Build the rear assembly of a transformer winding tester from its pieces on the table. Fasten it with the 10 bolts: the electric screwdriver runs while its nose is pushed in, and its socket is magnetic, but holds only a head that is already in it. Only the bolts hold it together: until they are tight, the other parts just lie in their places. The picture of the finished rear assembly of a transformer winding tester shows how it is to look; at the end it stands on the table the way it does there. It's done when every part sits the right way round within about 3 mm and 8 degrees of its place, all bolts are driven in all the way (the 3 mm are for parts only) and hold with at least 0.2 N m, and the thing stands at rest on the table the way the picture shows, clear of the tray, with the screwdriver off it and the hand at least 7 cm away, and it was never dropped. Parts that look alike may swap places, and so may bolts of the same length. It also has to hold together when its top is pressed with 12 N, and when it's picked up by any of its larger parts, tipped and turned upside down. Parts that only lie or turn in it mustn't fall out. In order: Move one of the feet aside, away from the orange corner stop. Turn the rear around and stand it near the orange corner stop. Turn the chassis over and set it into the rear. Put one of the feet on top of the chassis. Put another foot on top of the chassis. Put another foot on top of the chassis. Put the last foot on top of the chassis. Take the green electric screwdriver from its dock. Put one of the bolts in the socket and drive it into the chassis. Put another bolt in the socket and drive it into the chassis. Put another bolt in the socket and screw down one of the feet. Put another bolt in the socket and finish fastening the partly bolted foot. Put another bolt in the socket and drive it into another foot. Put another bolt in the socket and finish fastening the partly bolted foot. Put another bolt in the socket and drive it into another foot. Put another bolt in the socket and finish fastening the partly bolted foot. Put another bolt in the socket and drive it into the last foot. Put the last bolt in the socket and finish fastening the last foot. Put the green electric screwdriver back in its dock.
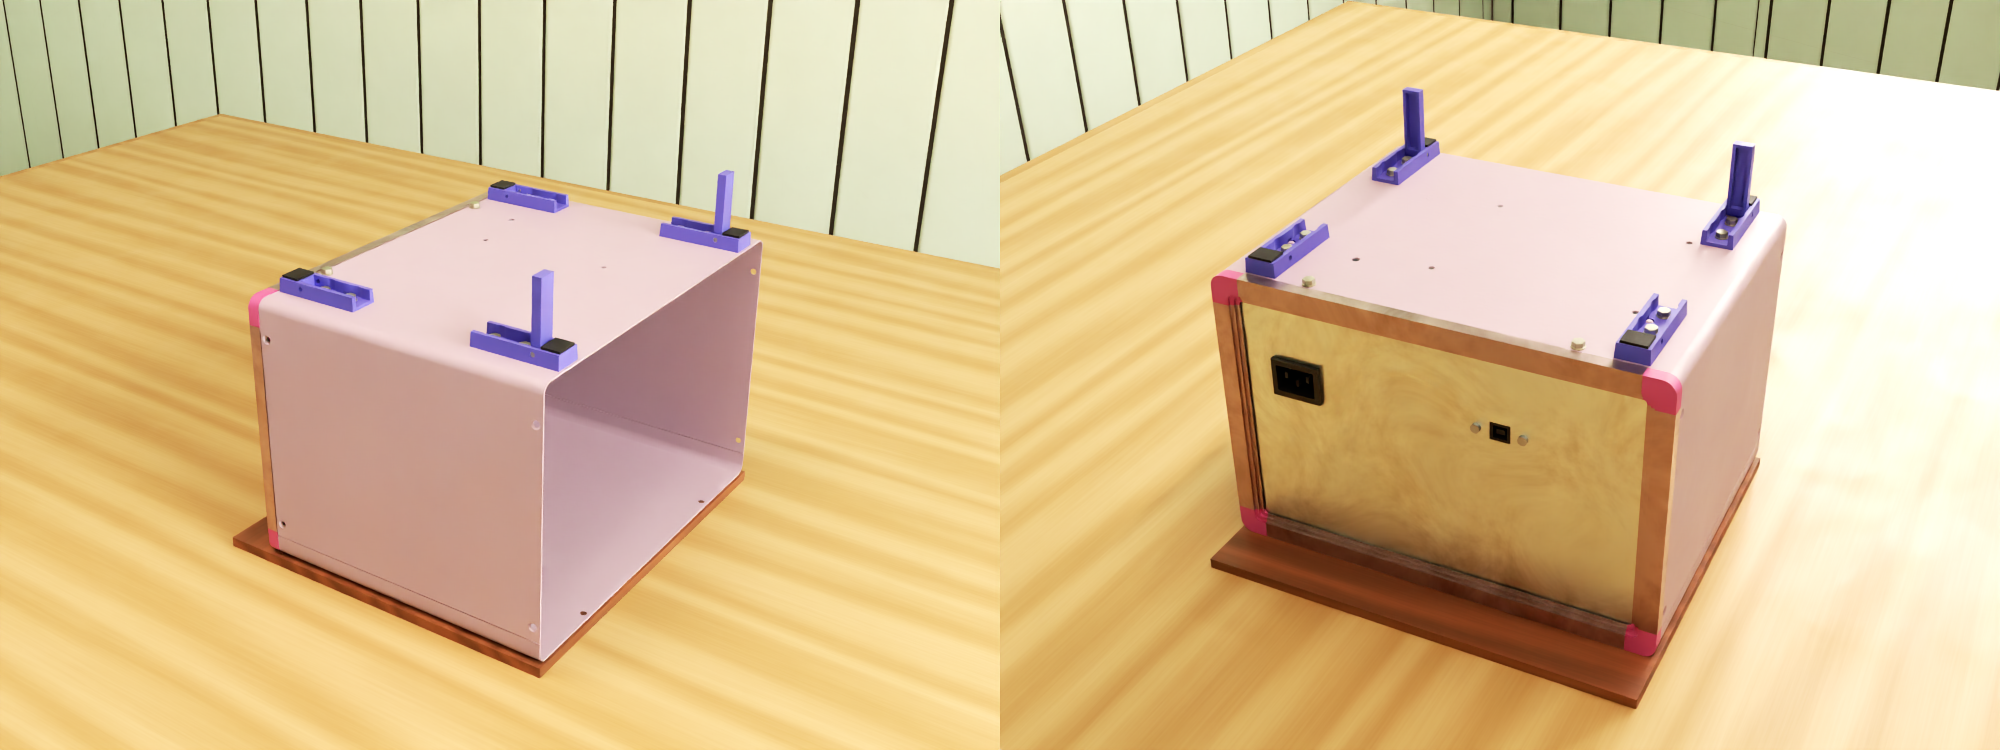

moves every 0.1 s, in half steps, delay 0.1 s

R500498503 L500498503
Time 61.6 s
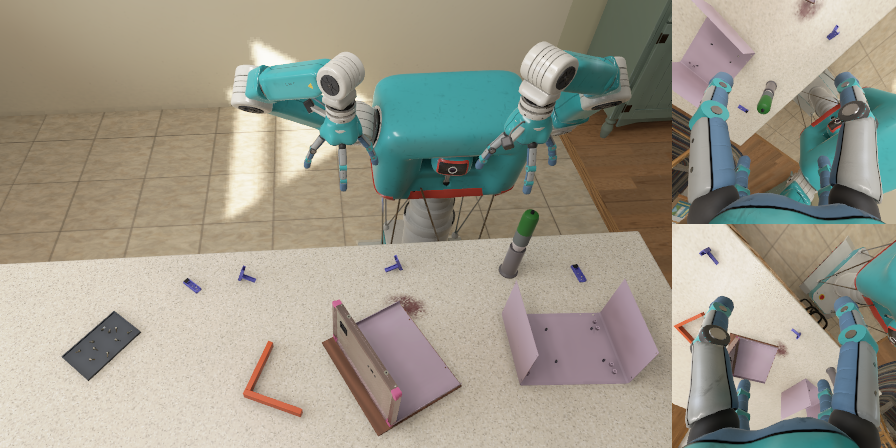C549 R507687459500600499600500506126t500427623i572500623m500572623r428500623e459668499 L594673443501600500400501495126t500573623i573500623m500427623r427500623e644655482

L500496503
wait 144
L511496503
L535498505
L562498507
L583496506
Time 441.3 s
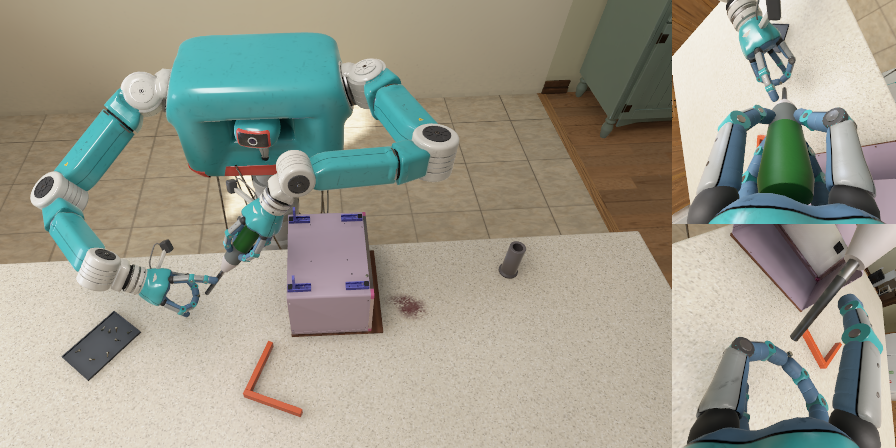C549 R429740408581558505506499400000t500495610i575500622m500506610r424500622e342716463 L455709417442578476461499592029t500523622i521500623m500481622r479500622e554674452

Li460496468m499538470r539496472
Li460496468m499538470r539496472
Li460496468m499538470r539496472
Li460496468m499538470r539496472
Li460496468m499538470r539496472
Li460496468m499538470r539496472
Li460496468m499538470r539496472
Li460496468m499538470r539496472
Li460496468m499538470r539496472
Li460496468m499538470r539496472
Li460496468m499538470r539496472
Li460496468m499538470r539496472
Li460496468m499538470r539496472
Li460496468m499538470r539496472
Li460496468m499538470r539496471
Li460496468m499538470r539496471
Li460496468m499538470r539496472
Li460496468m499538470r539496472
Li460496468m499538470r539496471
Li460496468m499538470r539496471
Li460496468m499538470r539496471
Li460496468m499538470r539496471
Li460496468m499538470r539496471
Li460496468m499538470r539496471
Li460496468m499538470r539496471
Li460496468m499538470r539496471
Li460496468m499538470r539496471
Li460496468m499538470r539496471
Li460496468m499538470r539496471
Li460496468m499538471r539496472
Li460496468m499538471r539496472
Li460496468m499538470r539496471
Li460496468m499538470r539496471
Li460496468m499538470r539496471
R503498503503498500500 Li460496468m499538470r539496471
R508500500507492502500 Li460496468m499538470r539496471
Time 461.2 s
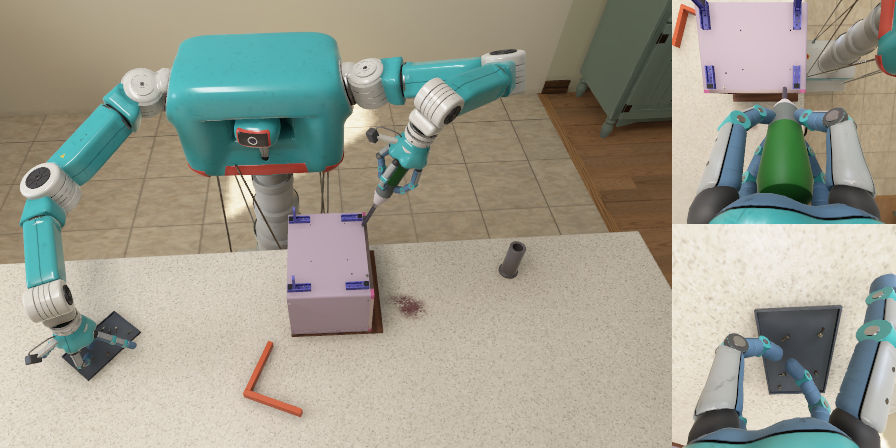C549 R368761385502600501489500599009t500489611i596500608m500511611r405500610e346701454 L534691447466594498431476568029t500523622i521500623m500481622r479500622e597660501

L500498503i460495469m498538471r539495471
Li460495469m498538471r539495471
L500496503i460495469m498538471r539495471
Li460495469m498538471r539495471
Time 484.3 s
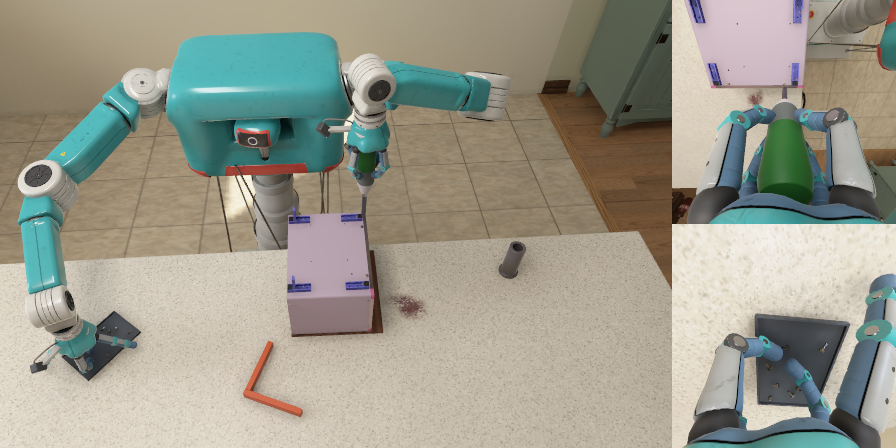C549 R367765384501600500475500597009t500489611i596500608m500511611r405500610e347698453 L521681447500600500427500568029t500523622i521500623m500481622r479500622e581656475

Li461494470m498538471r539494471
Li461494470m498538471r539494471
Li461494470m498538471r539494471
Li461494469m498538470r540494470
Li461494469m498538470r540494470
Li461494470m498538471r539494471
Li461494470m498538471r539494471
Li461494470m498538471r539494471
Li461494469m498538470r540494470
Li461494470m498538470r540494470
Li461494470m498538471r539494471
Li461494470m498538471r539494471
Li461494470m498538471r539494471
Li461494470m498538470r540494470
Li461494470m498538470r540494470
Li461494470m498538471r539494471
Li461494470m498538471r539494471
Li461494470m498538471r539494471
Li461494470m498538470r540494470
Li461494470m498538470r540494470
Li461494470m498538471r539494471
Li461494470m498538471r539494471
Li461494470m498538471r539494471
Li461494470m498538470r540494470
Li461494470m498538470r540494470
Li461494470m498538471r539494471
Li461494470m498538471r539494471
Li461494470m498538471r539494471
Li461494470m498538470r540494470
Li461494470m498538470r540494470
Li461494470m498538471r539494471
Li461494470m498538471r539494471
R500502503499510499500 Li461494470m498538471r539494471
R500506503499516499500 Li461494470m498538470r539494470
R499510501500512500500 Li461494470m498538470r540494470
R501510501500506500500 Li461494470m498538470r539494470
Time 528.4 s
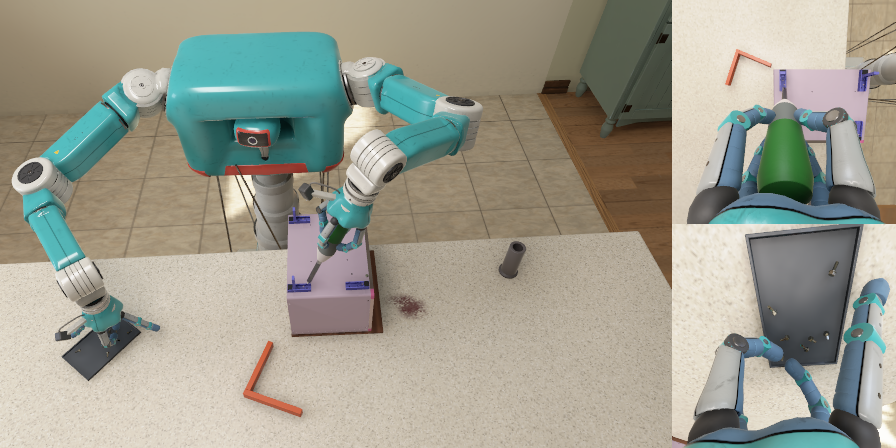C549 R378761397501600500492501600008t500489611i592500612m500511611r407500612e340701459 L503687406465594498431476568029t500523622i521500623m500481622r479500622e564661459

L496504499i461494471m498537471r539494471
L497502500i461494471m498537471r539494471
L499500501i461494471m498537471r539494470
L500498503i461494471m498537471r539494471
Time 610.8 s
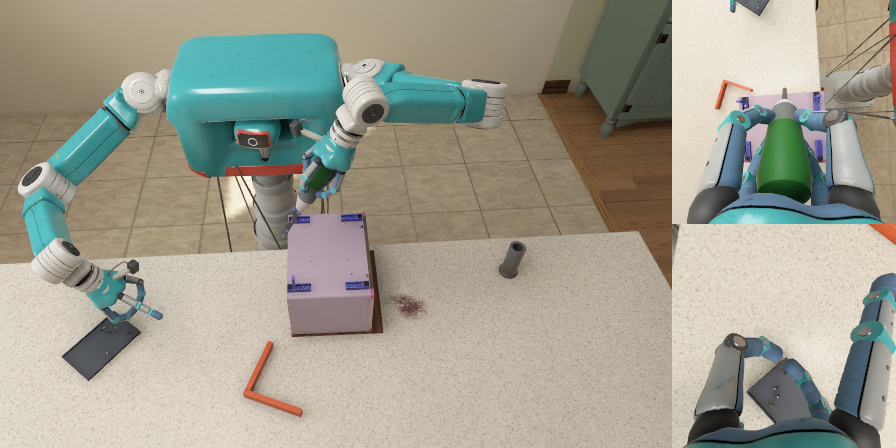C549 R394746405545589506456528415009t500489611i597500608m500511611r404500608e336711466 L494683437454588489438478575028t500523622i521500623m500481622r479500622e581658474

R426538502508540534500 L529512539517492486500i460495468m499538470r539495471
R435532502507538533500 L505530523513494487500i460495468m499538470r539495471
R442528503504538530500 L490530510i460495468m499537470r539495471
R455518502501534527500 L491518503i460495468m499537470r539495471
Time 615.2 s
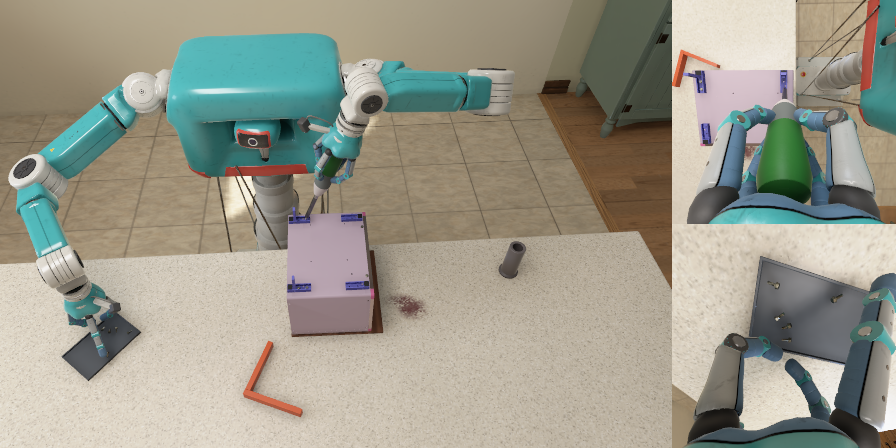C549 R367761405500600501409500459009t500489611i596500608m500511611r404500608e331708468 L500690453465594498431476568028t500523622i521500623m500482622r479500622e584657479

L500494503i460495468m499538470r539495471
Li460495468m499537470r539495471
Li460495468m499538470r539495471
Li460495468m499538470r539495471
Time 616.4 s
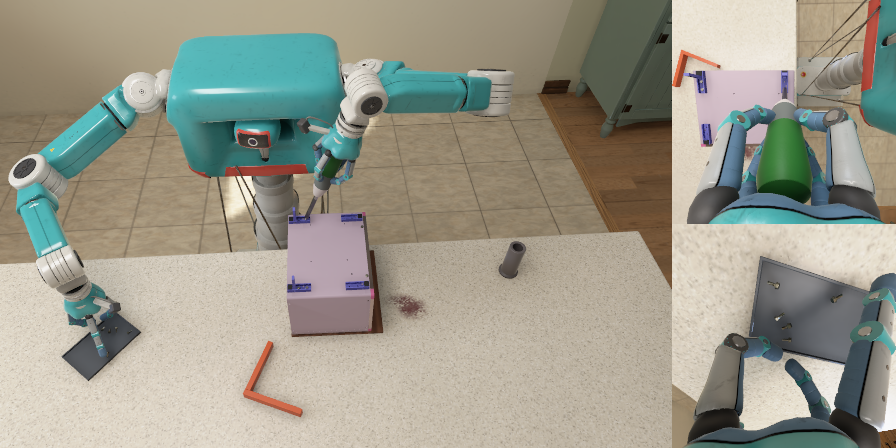C549 R367761405500600501409500459009t500489611i596500608m500511611r404500608e331708468 L500690453465594498431476568028t500523622i521500623m500482622r479500622e584657479

L503496503i460495468m499537470r539495471
L506496503i460495468m499538470r539495471
L506496503i460495468m499538470r539495471
Li460495468m499538470r539495471
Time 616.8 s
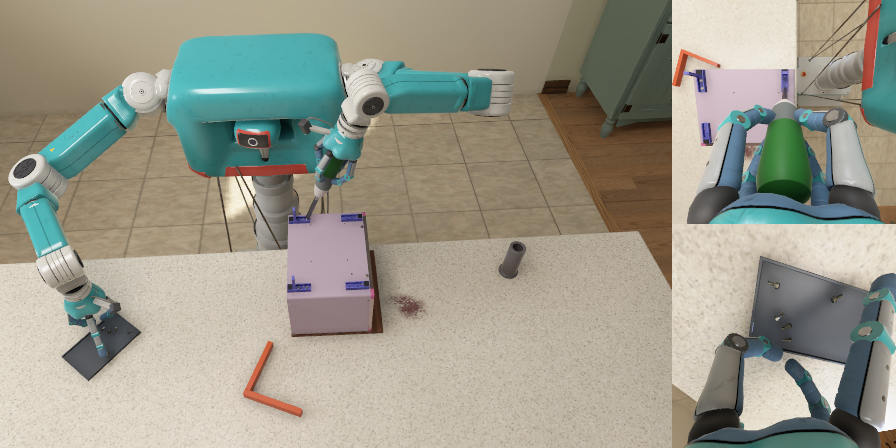C549 R367761405500600501409500459009t500489611i596500608m500511611r404500608e331708468 L501690453465594498431476568028t500523622i521500623m500482622r479500622e585657479

L503496503i460495468m499538470r539495471
L504496501i460495468m499538470r539495471
L504494501i460495469m499538470r539495471
Li460495469m499538470r539495471
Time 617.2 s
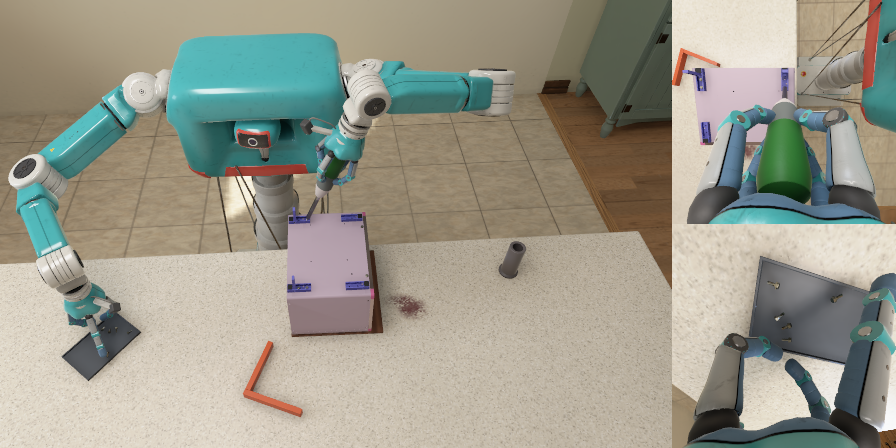C549 R367761405500600501409500459009t500489611i596500608m500511611r404500608e331708468 L502690453465594498431476569028t500523622i521500623m500482622r479500622e585657480

L489490503502500490500i460495469m499538470r539495471
L469486502502498476500i460495469m499538470r539495471
R499498501 L450484501501498469500i460495469m499538470r539495471
L446488499502500468500i460495469m499538470r539495471
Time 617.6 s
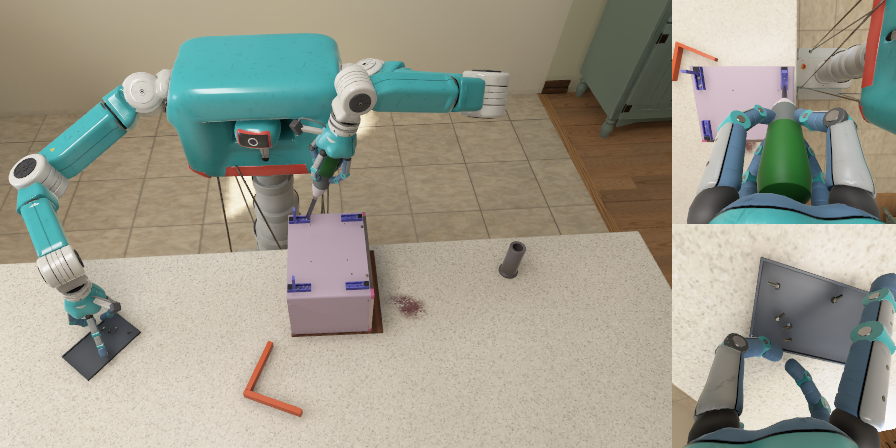C549 R367761405500600501409500459009t500489611i596500608m500511611r404500608e331708468 L498689453475597498429483568028t500523622i521500623m500482622r479500622e580655475

L452490499501500469500i460495468m499537470r539495471
L458492499500500472500i460495469m499537471r539495471
L469494502500500480500i460495469m499538470r539495471
Li460495469m499538470r539495471
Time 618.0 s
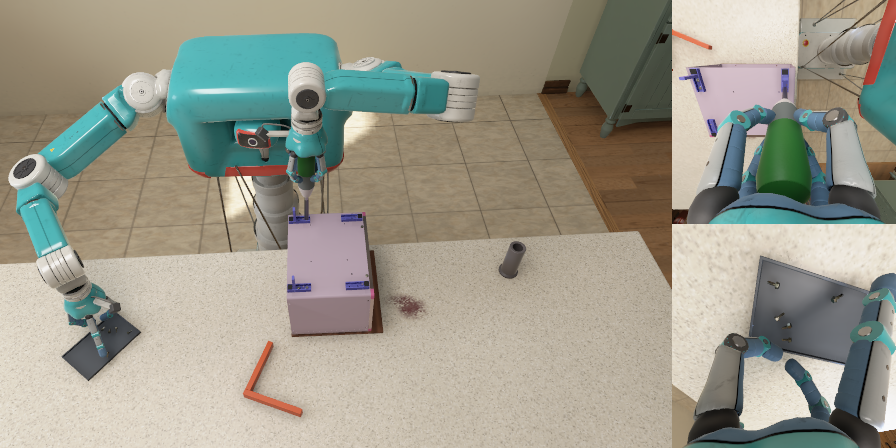C549 R366761405500600501409500459009t500489611i596500608m500511611r404500608e331708469 L488688452497600500427498568028t500523622i521500623m500482622r479500622e562648464

L499496504i460495468m499538470r539495471
Li460495468m499537470r539495471
Li460495469m499537471r539495471
Li460495469m499537471r539495471
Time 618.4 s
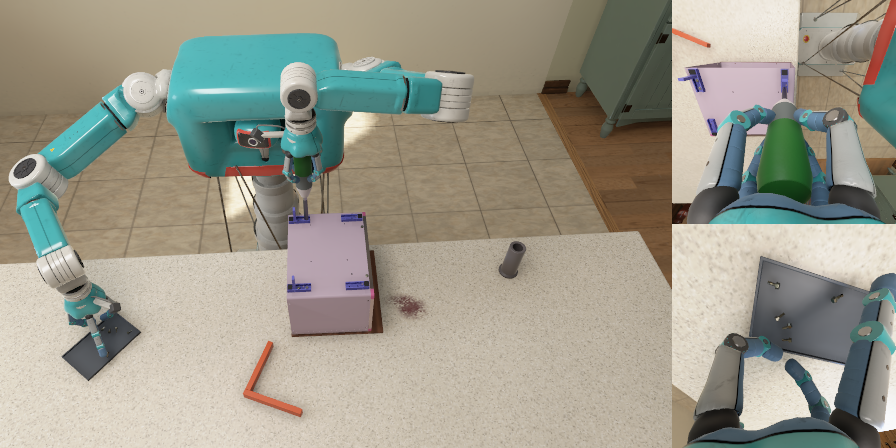C549 R367761405500600501409500459009t500489611i596500608m500511611r404500608e331708469 L488689452499600499426500568028t500523622i521500623m500481622r479500622e558647462

Li460495469m499537471r539495471
Li460495468m499538470r539495471
L499498501i460495469m499538470r539495471
L501504501i460495469m499537471r539495471
L500510503i460495469m499537472r539495471
L500510503i460495468m499537471r539495471
Li460495469m499537471r539495471
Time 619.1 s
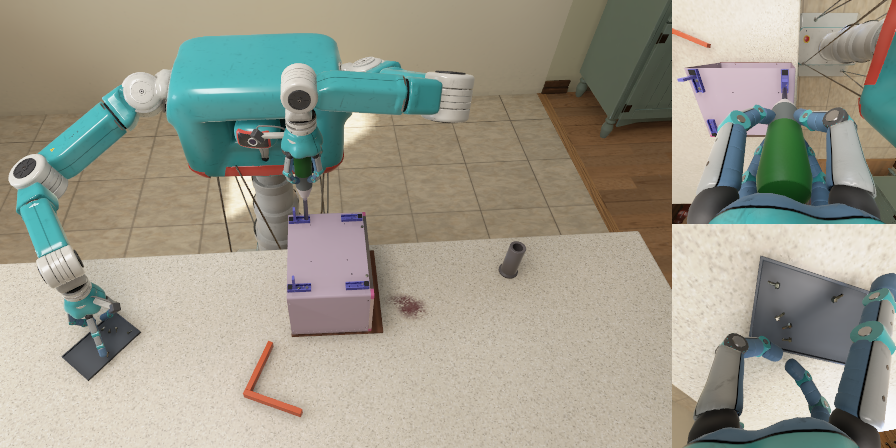C549 R367761405500600501409500459009t500489611i596500608m500511611r404500608e331708468 L488689452499600499426500568028t500523622i521500623m500481622r479500622e559648462

Li460495468m499537471r539495471
Li460495469m499537472r539495471
L500506500i460495468m499537471r539495471
Li460495468m499537471r539495471
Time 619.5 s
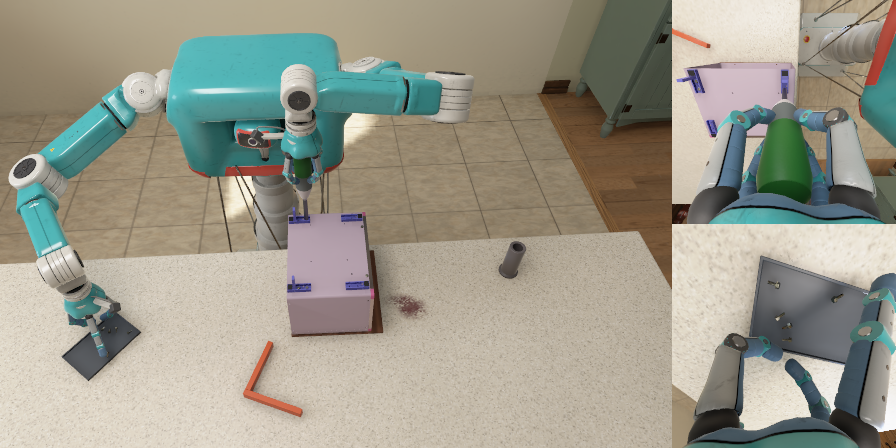C549 R367761405500600501409500459009t500489611i596500608m500511611r404500608e331708468 L488690452499600499426500568028t500523622i521500623m500481622r479500622e559648462

L501504501t500477488i460495469m499537472r539495471
Li460495468m499537471r539495471
Li460495468m499537471r539495471
Li460495469m499537471r539495471
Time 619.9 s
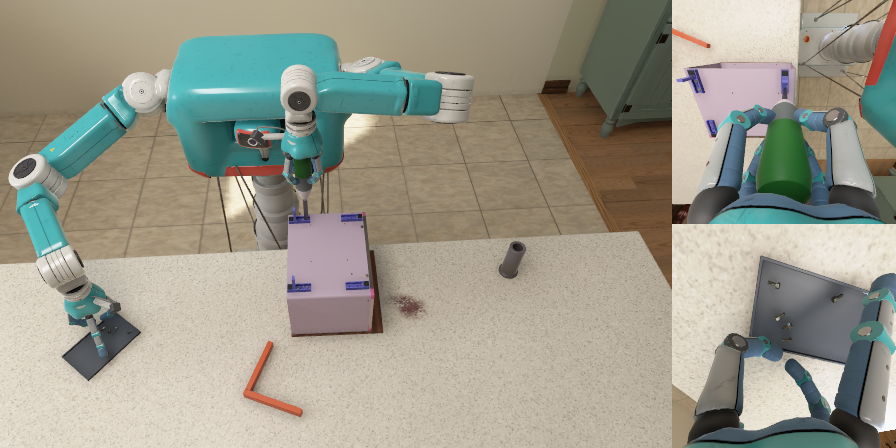C549 R367761405500600501409500459009t500489611i596500608m500511611r404500608e331708468 L488690452499600499426500568028t500523622i521500623m500481622r479500622e559648462

L501506501i460495469m499537471r539495471
Li460495469m499537471r539495471
Li460495469m499537471r539495471
Li460495469m499537471r539495471
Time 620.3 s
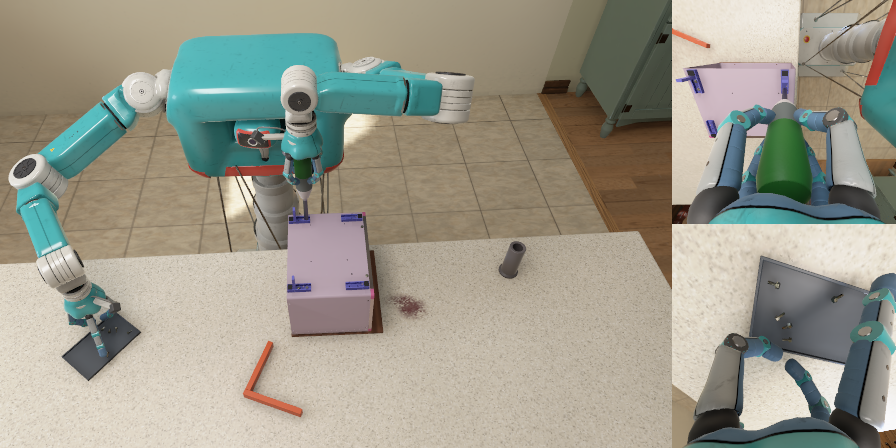C549 R367761405500600501409500459009t500489611i596500608m500511611r404500608e331708468 L488690452499600499426500568028t500523622i521500623m500481622r479500622e559648462

Li460495469m499537471r539495471
Li460495469m499537471r539495471
Li460495469m499537471r539495471
Li460495469m499537471r539495471
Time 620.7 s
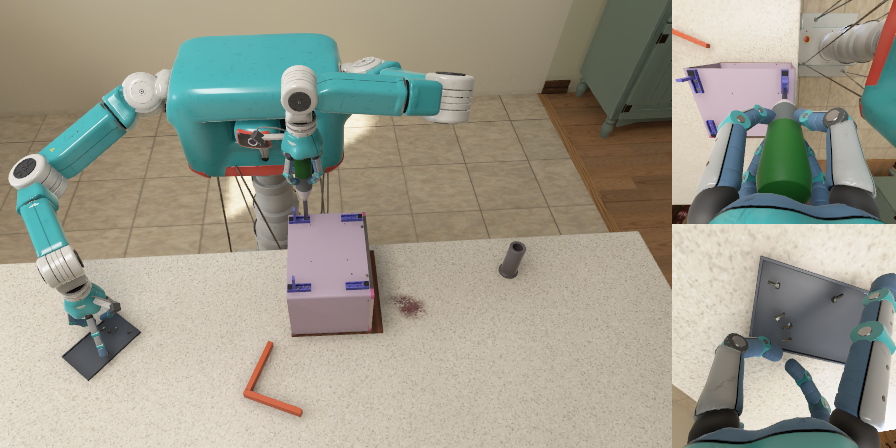C549 R367761405500600501409500459009t500489611i596500608m500511611r404500608e331708468 L488690452499600499426500568028t500523622i521500623m500481622r479500622e559648462

L499506501i460495469m499537471r539495471
Li460495469m499537471r539495471
L501504501i460495468m499537471r539495471
L501504501i460495468m499537471r539495471
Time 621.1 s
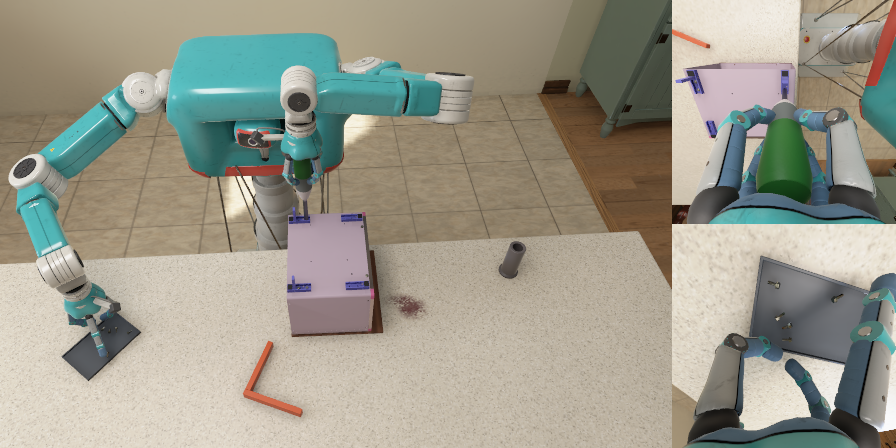C549 R367761405500600501409500459009t500489611i596500608m500511611r404500608e331708468 L488690452499600499426500568028t500523622i521500623m500481622r479500622e559648462

Li460495469m499537471r539495471
Li460495469m499537471r539495471
L501506501i460495469m499537471r539495471
Li460495469m499537471r539495471
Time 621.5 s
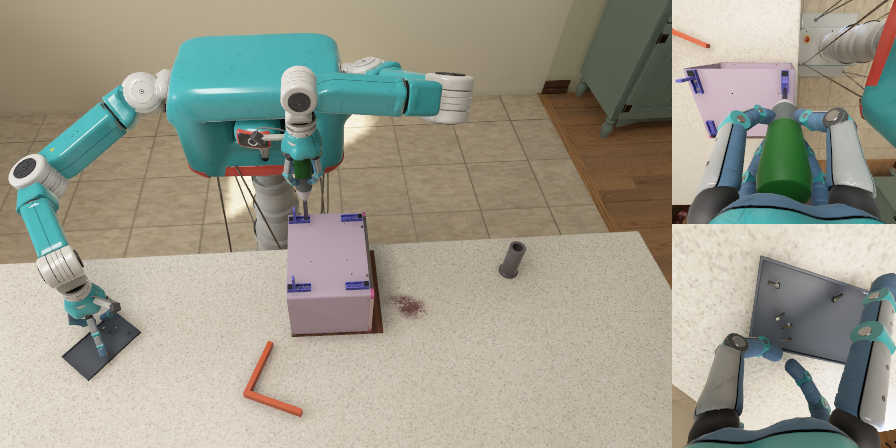C549 R367761405500600501409500459009t500489611i596500608m500511611r404500608e331708468 L488690452499600499426500568028t500523622i521500623m500481622r479500622e559648462

Li460495469m499537471r539495471
Li460495469m499537471r539495471
Li460495468m499536472r539495471
Li460495468m499537471r538495472
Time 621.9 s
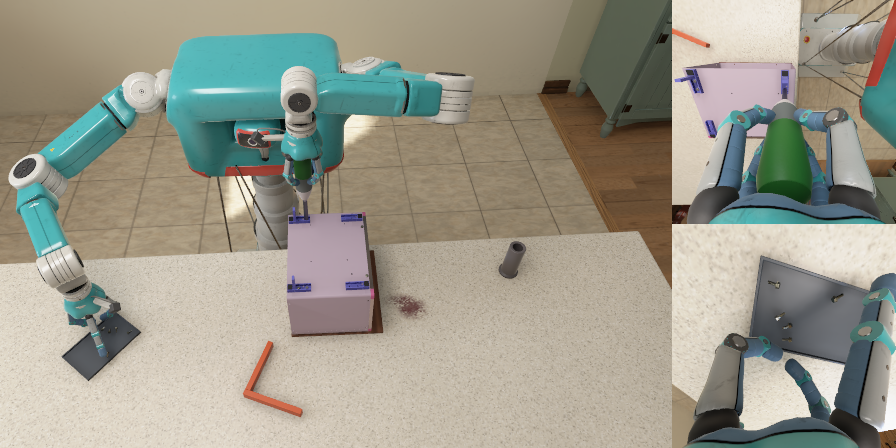C549 R367761405500600501409500459009t500489611i596500608m500511611r404500608e331708468 L488691452499600499426499567028t500523622i521500623m500481622r479500622e559648462

Li460495469m499537471r538495472e484596452
Li460495469m499537471r538495472
L503502497i460495469m499536473r538495472
L500494503i460495469m499537471r538495472e503490506
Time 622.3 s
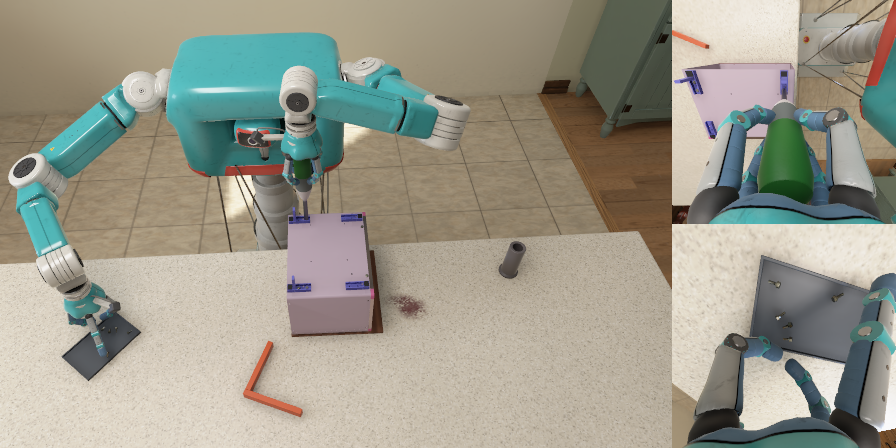C549 R367761405500600501409500459009t500489611i596500608m500511611r404500608e331707469 L488691452498600499427499568028t500523622i521500623m500481622r479500622e557659456

L499488504i460495469m499538470r539495472
L500482500i460495468m499537470r539495471e501476510
L500470500i460495469m499538470r539495471e503462514
L503454503i460495469m499538469r539495471e504452521
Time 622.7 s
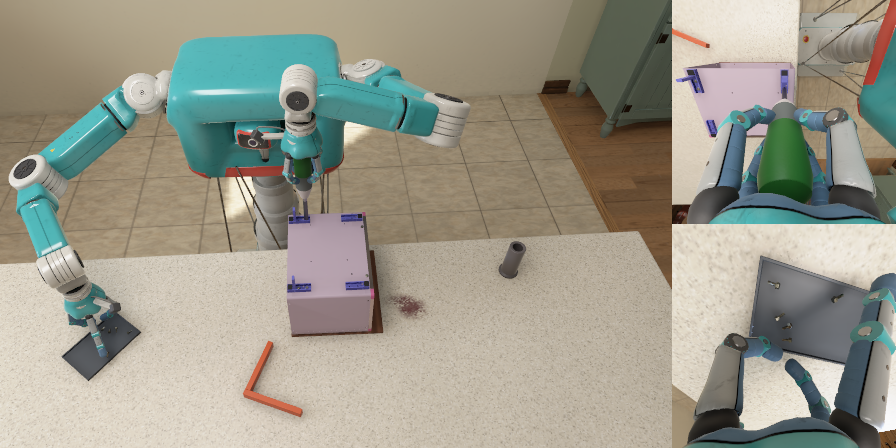C549 R367761405500600501409500459009t500489611i596500608m500511611r404500608e331708468 L488689452499600500426499568028t500523622i521500623m500482622r479500622e557657457

L504454504i460495468m499538469r539495470e504458521
L504464501i460495469m499538470r539495471e503468517
L501474501i460495469m499538470r539495471
Li460495469m499538470r539495471
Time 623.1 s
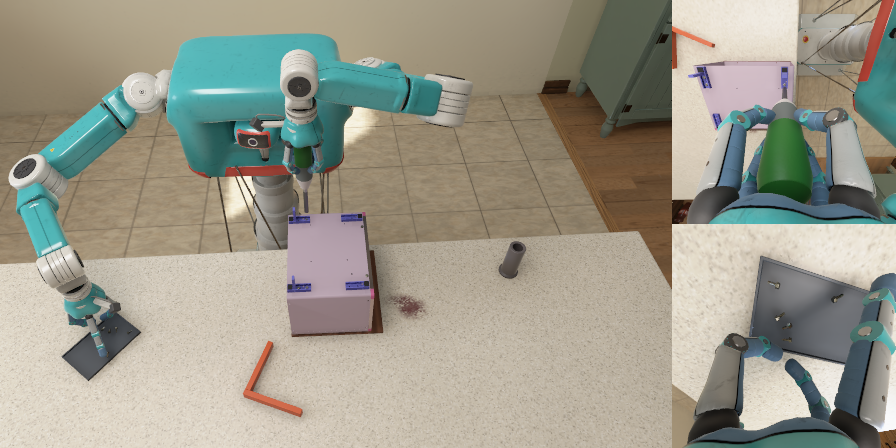C549 R367761405500600501409500459009t500489611i596500608m500511611r404500608e331708468 L488681452499600500426499568028t500523622i521500623m500482622r479500622e557648461

L501494504i460495469m499538470r539495471
Li460495468m499538469r539495470
Li460495468m499538469r539495470
Li460495469m499538470r539495471
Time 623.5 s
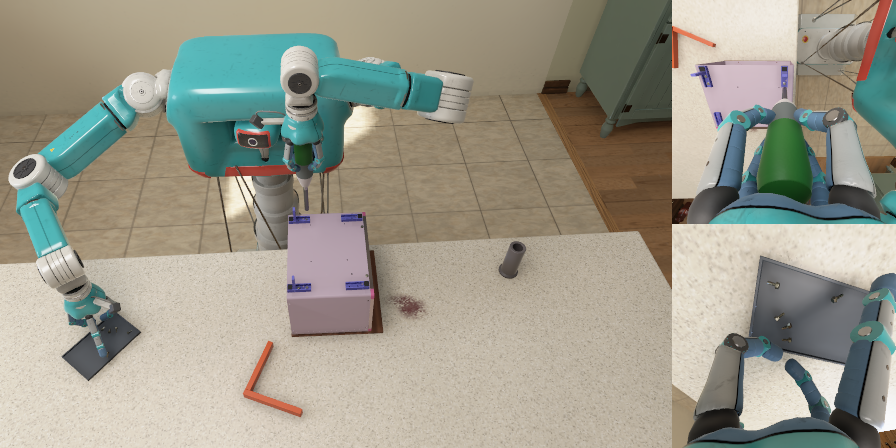C549 R367761405500600501409500459009t500489611i596500608m500511611r404500608e331708468 L489680452499600500426499568028t500523622i521500623m500482622r479500622e558647462

Li460495469m499538470r539495471
Li460495469m499538470r539495471
Li460495468m499538469r539495470
Li460495468m499538469r539495470
Li460495469m499538470r539495471
Li460495469m499538470r539495471
Li460495469m499538470r539495471
Li460495468m499538469r539495470
Li460495468m499538469r539495470
Li460495469m499538470r539495471
Li460495469m499538470r539495471
Li460495469m499538470r539495471
Li460495468m499538469r539495470
Li460495468m499538469r539495470
Li460495469m499538470r539495471
Li460495469m499538470r539495471
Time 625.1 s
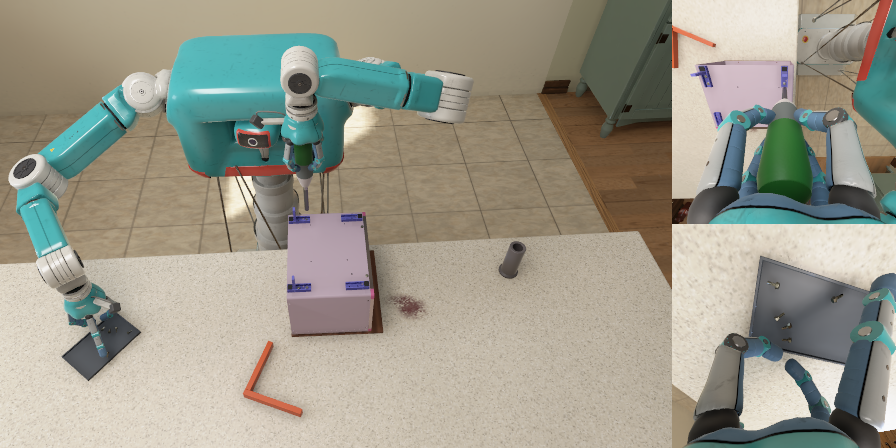C549 R367761405500600501409500459009t500489611i596500608m500511611r404500608e331708468 L489680452499600500426499568028t500523622i521500623m500482622r479500622e558647462

Li460495469m499538470r539495471
Li460495468m499538469r539495470
Li460495468m499538469r539495470
Li460495469m499538470r539495471
Li460495469m499538470r539495471
Li460495469m499538470r539495471
Li460495469m499538469r539495470
Li460495469m499538469r539495470
Li460495469m499538470r539495471
Li460495469m499538470r539495471
Li460495469m499538469r539495470
Li460495469m499538469r539495470
Lt500476487i460495469m499538469r539495470
Li460495469m499538470r539495471
Li460495469m499538470r539495470
Li460495469m499538470r539495470
Li460495469m499538469r539495470
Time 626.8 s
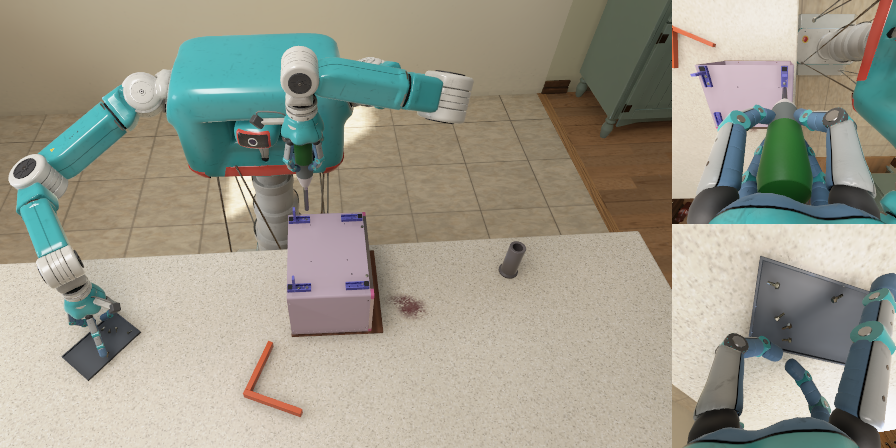C549 R367761405500600501409500459009t500489611i596500608m500511611r404500608e331708468 L489680452499600500426499568028t500523622i521500623m500482622r479500622e558647462

Li460495469m499538469r539495470
Li460495469m499538470r539495470
Li460495469m499537470r539495470
Li460495469m499538470r539495470
Li460495469m499538469r539495470
Li460495469m499538469r539495470
Li460495469m499538470r539495470
Li460495469m499537470r539495470
Li460495469m499538470r539495470
Li460495469m499538469r539495470
Li460495469m499538469r539495470
Li460495469m499538470r539495470
Li460495469m499537470r539495470
Li460495469m499538470r539495470
Li460495469m499538469r539495470
Li460495469m499538469r539495470
Li460495469m499538470r539495470
Li460495469m499537470r539495470
Li460495469m499538470r539495470
Li460495469m499538469r539495470
Li460495469m499538469r539495470
Li460495469m499538470r539495470
Li460495469m499537470r539495470
Li460495469m499538470r539495470
Li460495469m499538469r539495470
Li460495469m499538469r539495470
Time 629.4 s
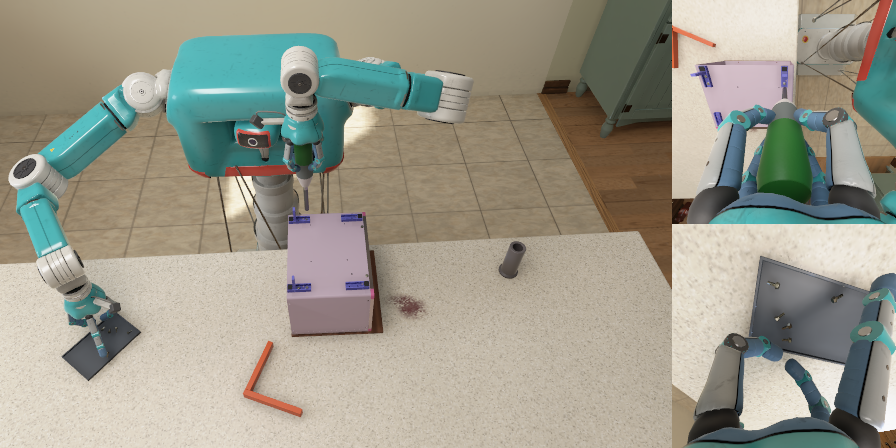C549 R367761405500600501409500459009t500489611i596500608m500511611r404500608e331708468 L489680452499600500426499568028t500523622i521500623m500482622r479500622e558647462

Li460495469m499538470r539495470
Li460495469m499537470r539495470
Li460495469m499538470r539495470
Li460495469m499538469r539495470
R500504500500498500500 Li460495469m499538469r539495470
R501512499500494500500 Li460495469m499538470r539495470
R503520500500492500500 Li460495469m499537470r539495470
R501522501500492500500 Li460495469m499538470r539495470
R499518501 Li460495469m499538469r539495470
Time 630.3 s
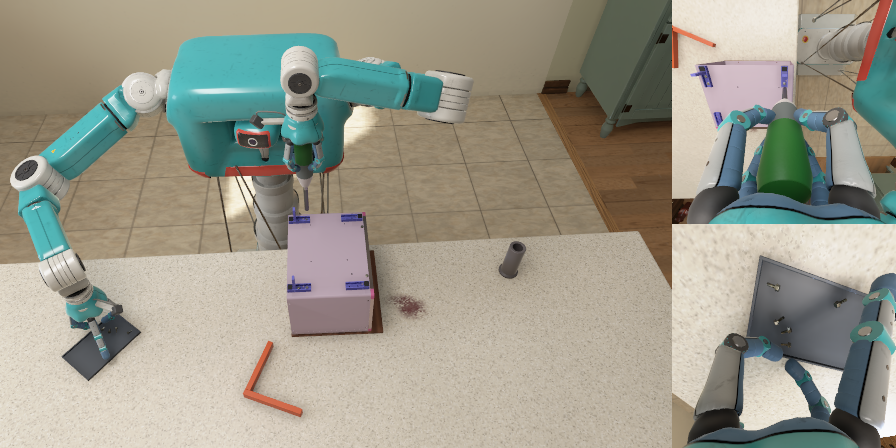C549 R367764404500600501410500456009t500489611i596500608m500511611r404500608e332709468 L489680452499600500426499568028t500523622i521500623m500482622r479500622e558647462

R499512501500498500500 Li460495469m499538469r539495470
R499510501 Li460495469m499538470r539495470
R499506501 Li460495469m499538470r539495470
R500502503 Li460495469m499538470r539495470
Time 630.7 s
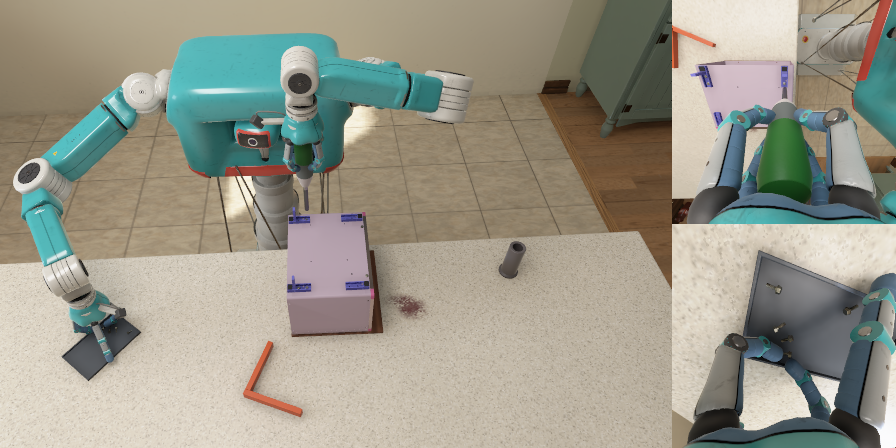C549 R367767404500600501412500453009t500489611i596500608m500511611r404500608e333711468 L489680452499600500426499568028t500523622i521500623m500482622r479500622e558647462

Li460495469m499538469r539495470
Li460495469m499538469r539495470
Li460495469m499538470r539495470
Li460495469m499538470r539495470
Li460495469m499538470r539495470
R499500501 Li460495469m499538469r539495470
R499502501m500501501 Li460495469m499538469r539495470
R500504503t500505500m500496501 Li460495469m499538470r539495470
Li460495469m499538470r539495470
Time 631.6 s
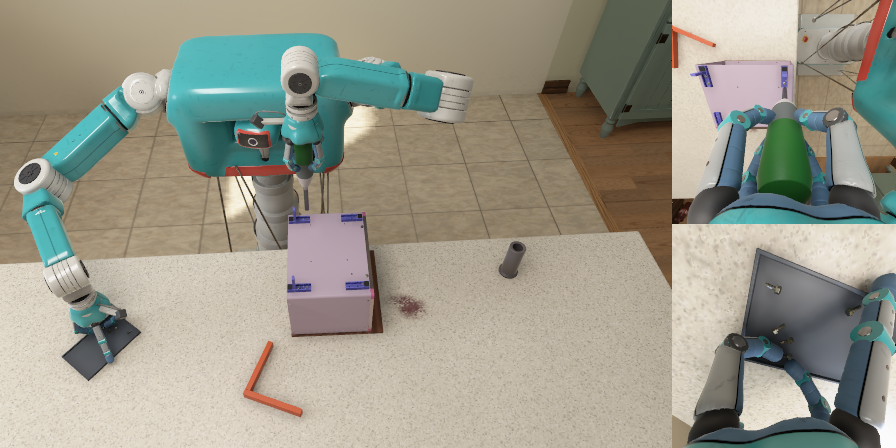C549 R367768404499600501412500453008t500489611i596500608m500510610r404500608e333711469 L489680452499600500426499568028t500523622i521500623m500482622r479500622e558647462

R500506503m500496501 Li460495469m499538470r539495470
Rt500505500m500495500 Li460495469m499538469r539495470
Li460495469m499538469r539495470
R501508504t500501500m500499499 Li460495469m499538470r539495470
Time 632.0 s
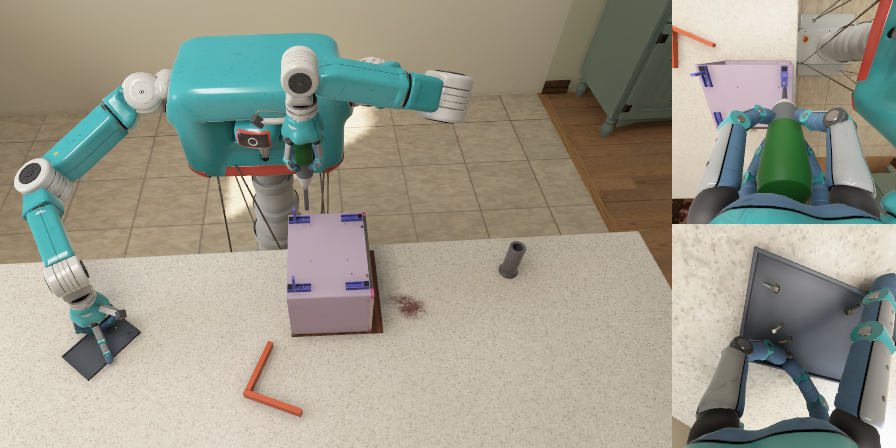C549 R366768404499600500411499453000t500494611i596500608m500507611r404500608e333711469 L489680453499600500426499568028t500523622i521500623m500482622r479500622e558647462

Rt500502497i498500502m500495496r503500502 Li460495469m499538470r539495470
Ri496500503r505500504 Li460495469m499538470r539495470
Ri496500504r505500504 Li460495469m499538469r539495470
Rt500503498i496500504m500494497 Li460495469m499538469r539495470
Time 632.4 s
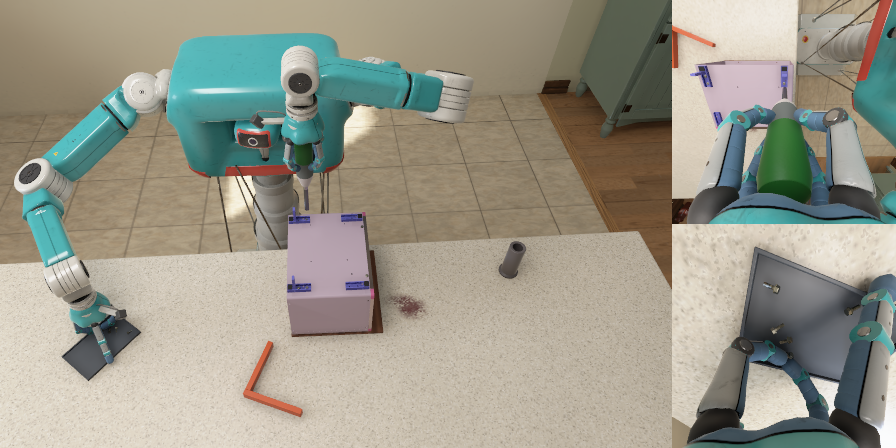C549 R366769404499600500412499453000t500495610i595500610m500506610r406500610e333711469 L489680453499600500426499568028t500523622i521500623m500482622r479500622e558647462

R501508504t500504498i495500504r505500503 Li460495469m499538470r539495470
Rt500505497m500493496r505500504 Li460495469m499538470r539495470
Ri493500505m500492495r505500504 Li460495469m499538470r539495470
Rt500506496i493500505m500491494r505500503 Li460495469m499538469r539495470
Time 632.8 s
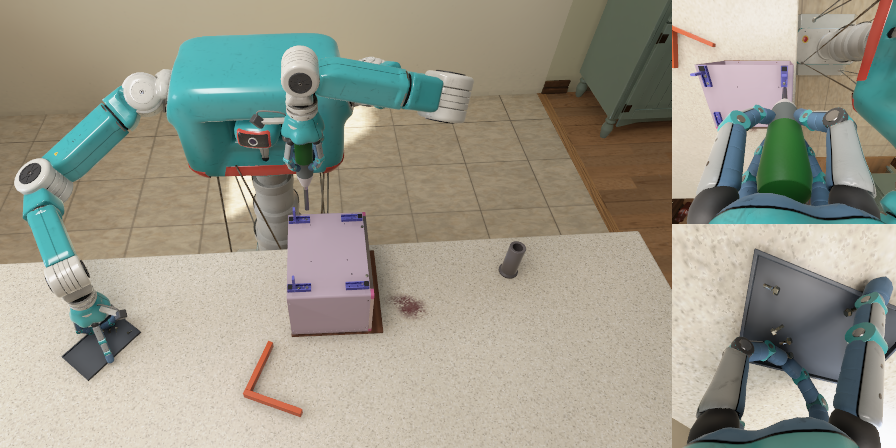C549 R367768404499600500412499453000t500495610i593500611m500506610r411500614e333711469 L489680453499600500426499568028t500523622i521500623m500482622r479500622e558647462

Ri493500506r506500504 Li460495469m499538469r539495470
Re510534507 Li460495470m499538470r539495470
Ri492500506 Li460495469m499538470r539495470
Ri493500505 Li460495470m499538470r539495470
Li460495469m499538469r539495470
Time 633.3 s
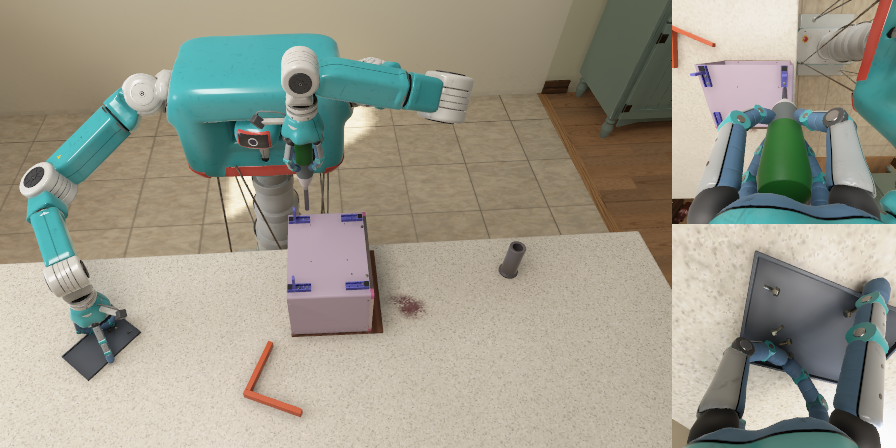C549 R367768404500600500412500453000t500495610i593500612m500506610r411500614e334715469 L489680452499600500426499568028t500523622i521500623m500482622r479500622e558647462

Ri494500505 Li460495469m499538469r539495470
Ri495500504 Li460495470m499538470r539495470
Li460495469m499538470r539495470
Ri494500505 Li460495470m499538470r539495470
Ri493500505 Li460495470m499538470r539495470
Li460495470m499538470r539495470
Ri492500506 Li460495469m499538469r539495470
Li460495469m499538469r539495470
Li460495470m499538470r539495470
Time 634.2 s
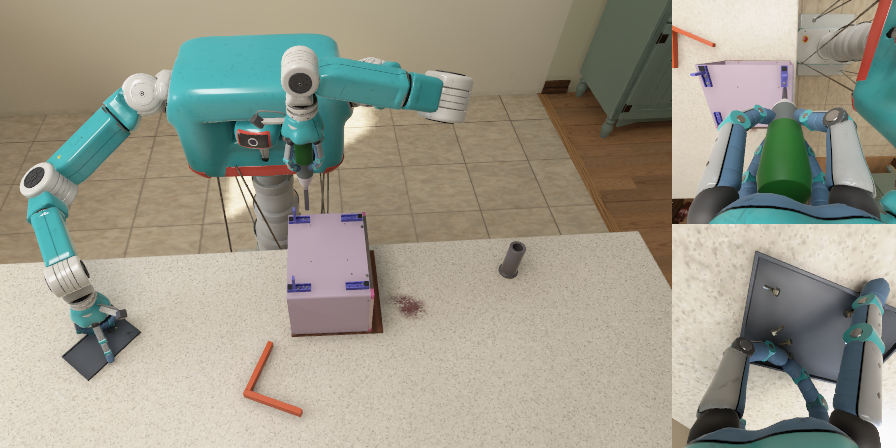C549 R367768404500600500412500453000t500495610i592500612m500506611r411500614e334715469 L489680452499600500426499568028t500523622i521500623m500482622r479500622e558647462

Li460495469m499538470r539495470
Li460495470m499538470r539495470
Li460495469m499538469r539495470
Li460495469m499538469r539495470
R500490506501496496500 Li460495470m499538470r539495470
R503464509502488490500 Li460495469m499538470r539495470
R514438506500476480500r506500504 L494482494496504507500i460495470m499538470r539495470
R531422503499466470500r506500503 L486466486493510515500i460495469m499538469r539495470
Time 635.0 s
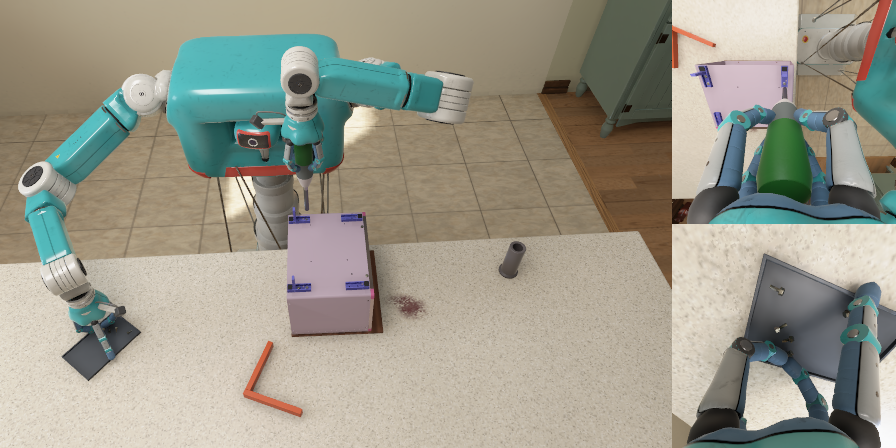C549 R367766405503600500414503450000t500495611i586500616m500506611r415500617e333714470 L489680452499600500426499568028t500523622i521500623m500482622r479500622e558647462

R552424502496460467500r506500503 L472474468488518525500i460495469m499538469r539495470
R569436503494458465500r505500503 L457498453484522532500i460495470m499538470r539495470
R586452506491458464500r505500502 L453526445483522531500i460495470m499538470r539495470
R597462506488460464500 L456544446483520528500i460495470m499538470r539495470e509550483
